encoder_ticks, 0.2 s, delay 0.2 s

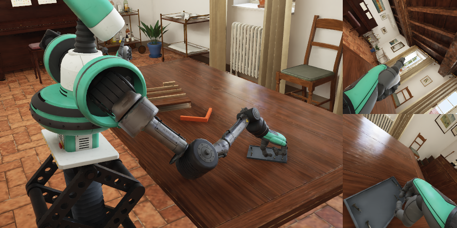R joints 44 33 -40 81 14 -69 55, 634 -272 11, 5 -2 -100, 91 -41 6, 2, tips 18 35 107, 18 59 108, 7 43 74, -10 40 66, -21 39 60. L joints 41 98 -70 89 120 55 75, 505 656 283, 96 -17 24, -14 -98 -11, 0, tips 68 -94 79, 21 -35 77, 5 -29 66, -11 -27 62, -27 -32 68. Torso joints 232. Base. Camera -230 -1033 706, 44 79 -41, 86 -50 -4
2551,2423,1598,2969,2204,1261,2677,2,18,35,107,18,59,108,7,43,74,-10,40,66,-21,39,60,2512,3157,1246,3065,3418,2675,2906,0,68,-94,79,21,-35,77,5,-29,66,-11,-27,62,-27,-32,68,232,0,0,2048

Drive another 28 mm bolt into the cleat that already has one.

2552,2422,1598,2969,2203,1260,2677,2,18,35,107,18,59,108,6,43,75,-10,40,66,-21,39,60,2509,3151,1242,3058,3413,2678,2911,0,64,-95,80,22,-36,72,5,-31,60,-11,-29,58,-27,-34,64,232,0,0,2048
